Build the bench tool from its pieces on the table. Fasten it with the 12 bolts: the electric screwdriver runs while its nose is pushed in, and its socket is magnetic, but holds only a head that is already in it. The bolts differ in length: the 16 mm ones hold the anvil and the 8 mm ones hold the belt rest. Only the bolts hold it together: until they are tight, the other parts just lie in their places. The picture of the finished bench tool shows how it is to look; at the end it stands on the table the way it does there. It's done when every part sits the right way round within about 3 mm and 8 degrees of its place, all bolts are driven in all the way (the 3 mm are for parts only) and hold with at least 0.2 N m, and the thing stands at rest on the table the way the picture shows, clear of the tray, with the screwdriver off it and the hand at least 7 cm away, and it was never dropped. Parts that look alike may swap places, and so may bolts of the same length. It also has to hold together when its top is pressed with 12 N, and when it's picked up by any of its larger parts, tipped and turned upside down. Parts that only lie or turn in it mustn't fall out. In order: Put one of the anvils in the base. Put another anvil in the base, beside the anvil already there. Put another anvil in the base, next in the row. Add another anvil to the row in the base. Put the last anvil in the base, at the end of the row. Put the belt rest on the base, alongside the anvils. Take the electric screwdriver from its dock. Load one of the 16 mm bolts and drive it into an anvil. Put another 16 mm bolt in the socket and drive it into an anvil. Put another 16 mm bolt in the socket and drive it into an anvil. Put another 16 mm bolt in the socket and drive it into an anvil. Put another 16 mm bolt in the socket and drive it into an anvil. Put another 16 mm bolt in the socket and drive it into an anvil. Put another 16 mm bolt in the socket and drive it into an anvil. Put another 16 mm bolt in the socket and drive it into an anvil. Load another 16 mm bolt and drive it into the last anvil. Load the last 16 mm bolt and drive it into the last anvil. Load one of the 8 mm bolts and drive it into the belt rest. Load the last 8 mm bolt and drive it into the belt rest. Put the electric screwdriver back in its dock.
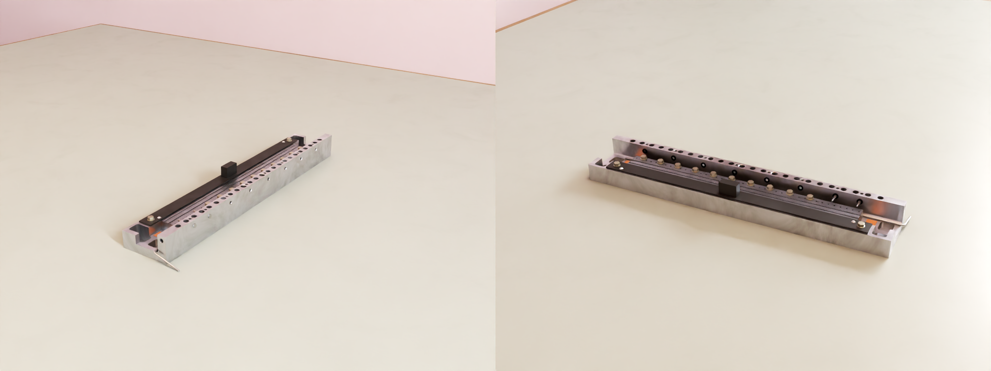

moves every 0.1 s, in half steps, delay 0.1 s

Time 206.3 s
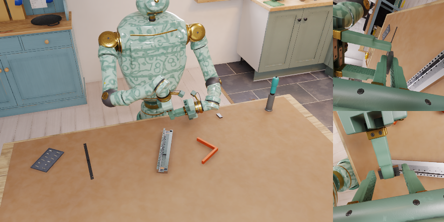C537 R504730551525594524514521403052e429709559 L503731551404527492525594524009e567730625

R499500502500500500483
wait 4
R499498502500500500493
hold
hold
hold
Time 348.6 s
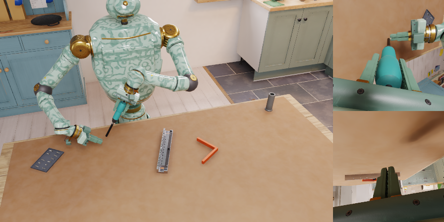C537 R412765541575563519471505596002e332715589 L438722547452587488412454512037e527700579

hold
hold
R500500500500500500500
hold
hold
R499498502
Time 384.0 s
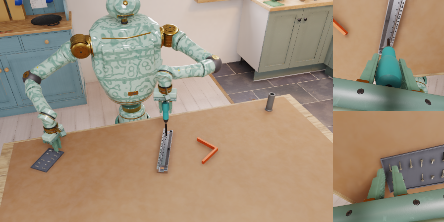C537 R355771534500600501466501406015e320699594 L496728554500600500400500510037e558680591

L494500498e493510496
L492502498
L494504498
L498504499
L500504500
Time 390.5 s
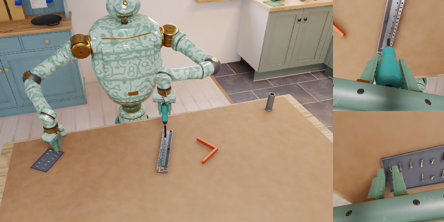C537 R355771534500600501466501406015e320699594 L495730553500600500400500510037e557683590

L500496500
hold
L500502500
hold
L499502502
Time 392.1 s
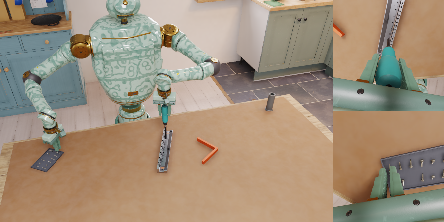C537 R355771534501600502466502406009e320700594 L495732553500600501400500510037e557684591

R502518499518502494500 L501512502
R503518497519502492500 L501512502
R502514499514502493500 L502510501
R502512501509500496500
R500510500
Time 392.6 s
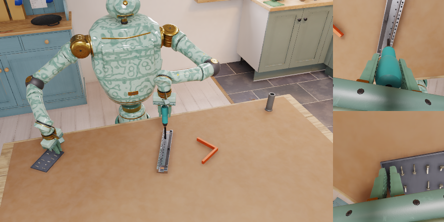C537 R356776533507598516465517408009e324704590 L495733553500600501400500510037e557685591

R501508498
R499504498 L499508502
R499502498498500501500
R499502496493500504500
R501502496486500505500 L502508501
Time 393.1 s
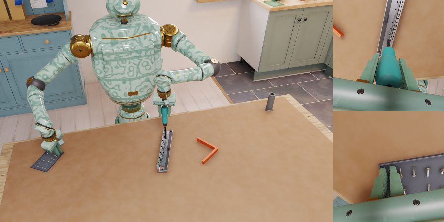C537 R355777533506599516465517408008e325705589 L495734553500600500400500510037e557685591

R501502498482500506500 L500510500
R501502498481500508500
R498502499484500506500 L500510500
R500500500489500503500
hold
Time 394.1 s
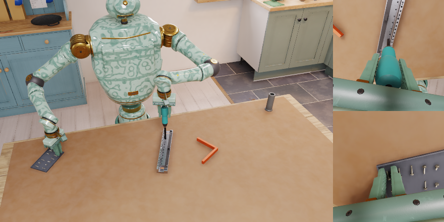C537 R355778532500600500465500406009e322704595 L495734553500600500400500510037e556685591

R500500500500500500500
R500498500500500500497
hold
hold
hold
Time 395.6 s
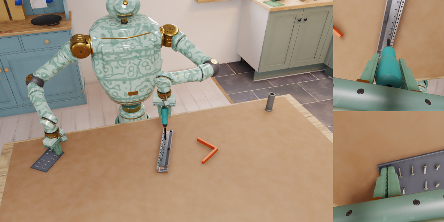C537 R355778533500600500465500406002e322704594 L495735553500600501400500510037e556686591

hold
L500510500
hold
hold
hold
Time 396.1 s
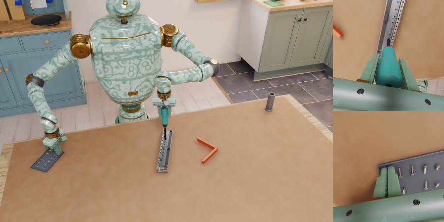C537 R355778533500600500465500406002e322704594 L495735553501600501400501510037e556686591

hold
hold
hold
hold
hold
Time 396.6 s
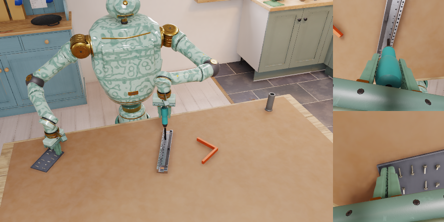C537 R355778533500600500465500406002e322704594 L495735553501600501400501510037e556686591

hold
hold
hold
hold
hold
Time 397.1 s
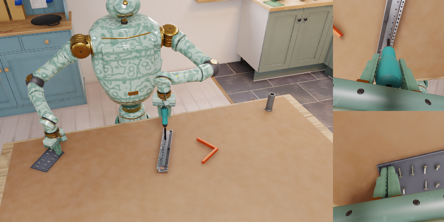C537 R355778533500600500465500406002e322704594 L495735553501600501400501510037e556686591

R501500498500500500514
R501500498500500500507
hold
R501500502
R501502502
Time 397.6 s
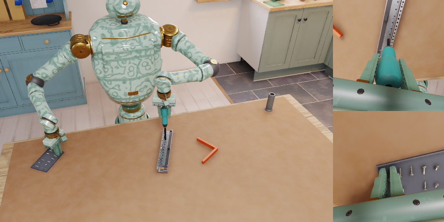C537 R355778532500600500465500406008e322704594 L495735553501600501400501510037e556686591

R500504500
hold
R500504500
R500504500500500500503
R500504500500500500503
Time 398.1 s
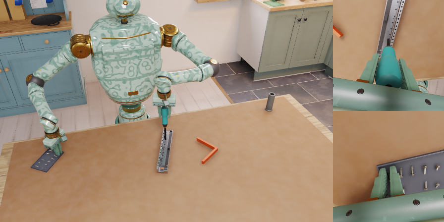C537 R355778533500600500465500406008e322704594 L495735553501600501400501510037e556686591

R500504500500500500496
hold
hold
R500504500500500500497
hold
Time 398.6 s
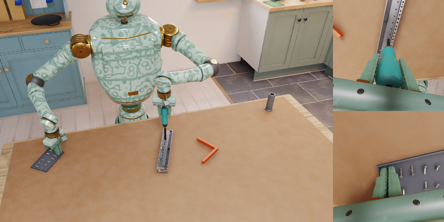C537 R355778533500600500465500406002e322704594 L495735553501600501400501510037e556686591

hold
hold
hold
R500504500500500500504
hold
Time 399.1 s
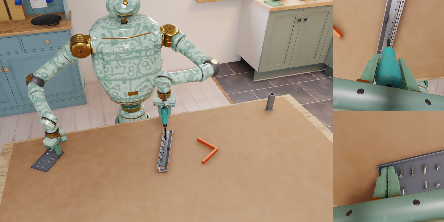C537 R355778533500600500465500406002e322704594 L495735553501600501400501510037e556686591

hold
hold
hold
hold
hold
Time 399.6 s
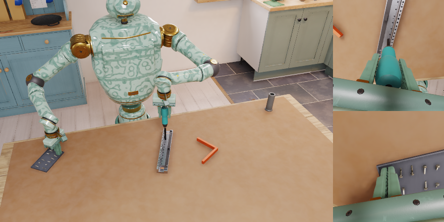C537 R355778533500600500465500406002e322704594 L495735553501600501400500510037e556686591

hold
hold
hold
hold
hold
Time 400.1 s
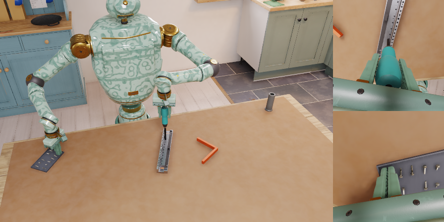C537 R355778533500600500465500406002e322704594 L495735553501600501400500510037e556686591

hold
hold
hold
hold
hold
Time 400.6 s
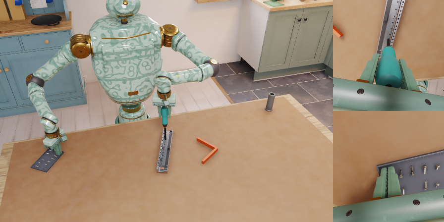C537 R355778533500600500465500406002e322704594 L495735553501600501400501510037e556686591

hold
hold
hold
hold
hold
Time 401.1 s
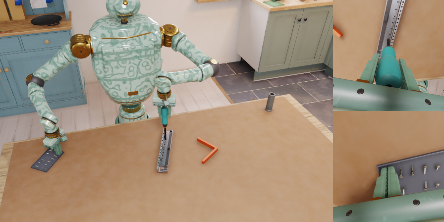C537 R355778533500600500465500406002e322704594 L495735553501600501400501510037e556686591

hold
hold
hold
hold
hold
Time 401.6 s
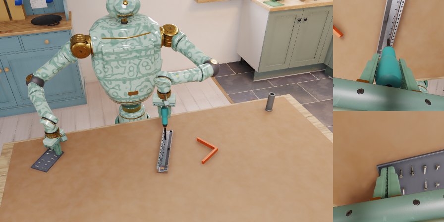C537 R355778533500600500465500406002e322704594 L495735553501600501400500510037e556686591

hold
hold
hold
hold
hold
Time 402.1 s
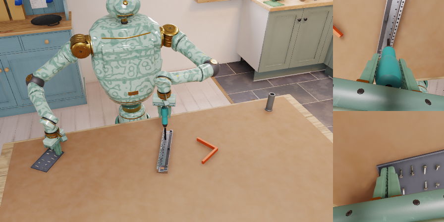C537 R355778533500600500465500406002e322704594 L495735553501600501400501510037e556686591

hold
hold
hold
hold
hold
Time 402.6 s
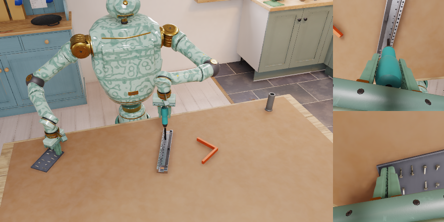C537 R355778533500600500465500406002e322704594 L495735553501600501400501510037e556686591

hold
R500492500 L500506500
R502478501 L500502500
R508462502501508496500 L500496500
R515452506502518492500e486476498 L499492502
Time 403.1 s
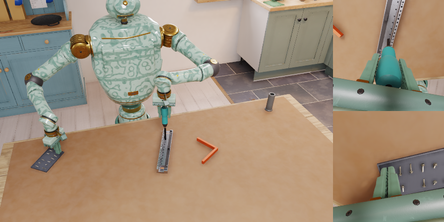C537 R356775533500600500464500407002e321703594 L495734553501600501400501510037e556686591

R529460508506538487500 L499486502
R547478508511556482500 L498474499
R556490509514566479500 L496460499
R555496510516568477500 L490452499499500502500
R555498510520566478500e512518501 L468458498497500510500e491488487
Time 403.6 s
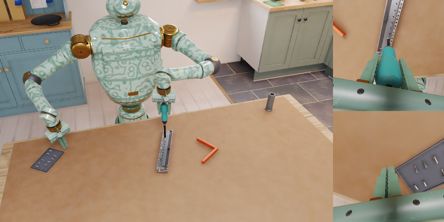C537 R366768535516599504427515433002e320700593 L495728553500600500400500510037e557682590

R557498511522566479500 L443472497496500515500
R558500509525564482500 L425486493495500519500
R556500509527562482500 L420490491494500521500
R556498509529564483500 L417490493494500523500
R555494510532562482500e512520501 L416488496494500523500e463534484
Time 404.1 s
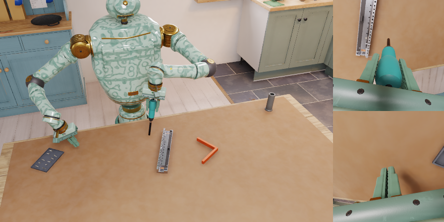C537 R382767537538592510408538492002e323704592 L477722551484599496402485510037e551682585

R555494510536560483500 L418484497492500523500
R553496510539558486500 L421484496492500523500
R554496508541556486500 L421484494494500523500
R552496506543556487500 L423486492494500523500
R552496508547554486500 L423488492494500521500e455536492
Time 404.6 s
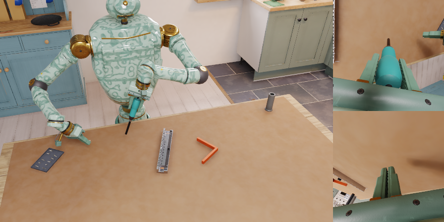C537 R397766539557581515427541555002e326709591 L455719549464593491407466511037e540690580

R552496508549552486500 L422490492494500521500
R554496508551550489500e521524497 L438502494495498517500
R556498509551546489500 L462516496
R546498506544536491500 L478520498499500504500
R531496506533526494500 L486516498
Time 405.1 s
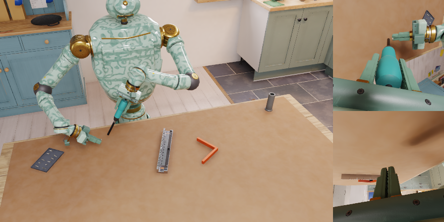C537 R411766541573565519466511593002e332714590 L440720547453587487412454512037e529698579

R517498505518514496500
L498500501
hold
R500498500500500500500 L502498501
hold
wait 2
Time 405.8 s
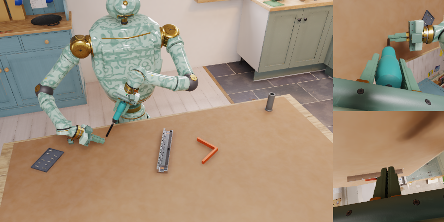C537 R414765542577561520475500597002e333716589 L438722547452587487412454512037e528700579

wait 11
L499500502
L496508501
L491514502
L489516501
L489514503
L491508502
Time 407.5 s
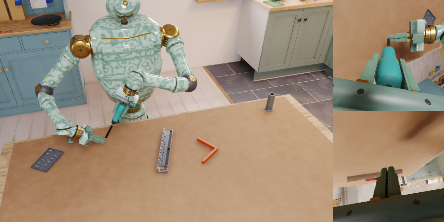C537 R414765542577561520475500597002e333716589 L437725547452587487412454512037e526701580

L494504500
L496504501
L496504501
L496506501
L494510498
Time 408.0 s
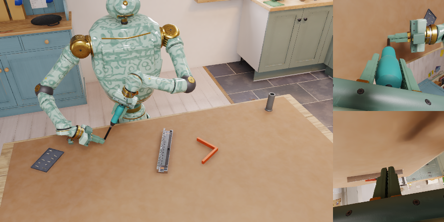C537 R414766542576562520475500597002e333715589 L435727547452587487412454512037e525703580

L494510498
L496508499
hold
L498504501498500501500
L499504502
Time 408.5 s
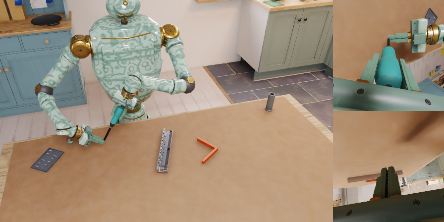C537 R414766541576562520475500597002e333715589 L434728547452587488412453512037e524704580

L498504499
hold
L497502497
L496502499
L498500501
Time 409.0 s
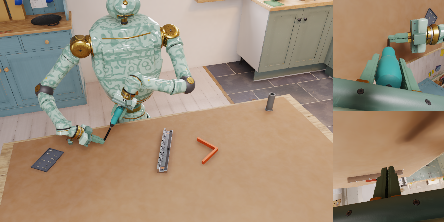C537 R414766541576562520475500597002e333715589 L434729547452587488412453513037e524704580

R503494503 L499498502
L501496502
L503496503
L502496501
hold
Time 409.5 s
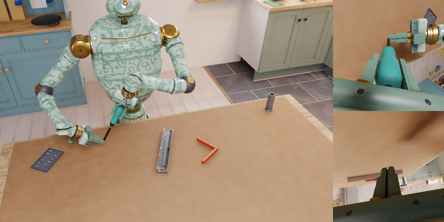C537 R414766542576562520475500597002e333715589 L434728547452587487412453513037e525703580

L500498500
hold
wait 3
L501496502
L501494502
L502494501
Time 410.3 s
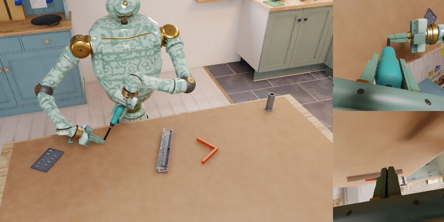C537 R414765542577561520475500597002e333715589 L435728547452587487412453513037e525703580

hold
hold
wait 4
L499496502
L499498502
hold
